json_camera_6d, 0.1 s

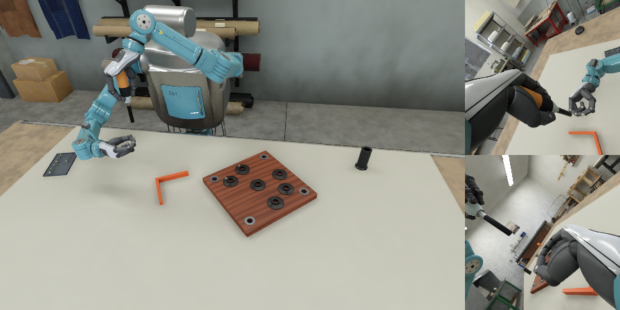R -345 -55 1027, 89 -40 20, 41 56 -72, 0, tips 18 40 106, 19 53 107, 7 45 64. L -340 -188 899, 5 82 58, 70 -44 56, 21, tips 15 -22 124, 24 -59 126, 6 -57 126. Base. Camera 1550, -3 -78 -63
{"right": {"position": [-0.345, -0.055, 1.027], "rotation": [-0.179, -0.725, -0.665, 0.410, 0.560, -0.720], "gripper": 0.000, "thumb": [0.018, 0.040, 0.106], "index": [0.019, 0.053, 0.107], "middle": [0.007, 0.045, 0.064]}, "left": {"position": [-0.340, -0.188, 0.899], "rotation": [-0.711, -0.377, 0.594, 0.702, -0.437, 0.562], "gripper": 0.021, "thumb": [0.015, -0.022, 0.124], "index": [0.024, -0.059, 0.126], "middle": [0.006, -0.057, 0.126]}, "base": [0.000, 0.000, 0.000]}

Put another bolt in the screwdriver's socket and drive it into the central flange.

{"right": {"position": [-0.344, -0.054, 1.028], "rotation": [-0.177, -0.724, -0.666, 0.410, 0.561, -0.719], "gripper": 0.000, "thumb": [0.018, 0.042, 0.104], "index": [0.020, 0.051, 0.106], "middle": [0.007, 0.045, 0.065]}, "left": {"position": [-0.351, -0.191, 0.894], "rotation": [-0.704, -0.384, 0.598, 0.710, -0.424, 0.563], "gripper": 0.006, "thumb": [0.015, -0.036, 0.122], "index": [0.022, -0.050, 0.123], "middle": [0.006, -0.054, 0.125]}, "base": [0.000, 0.000, 0.000]}
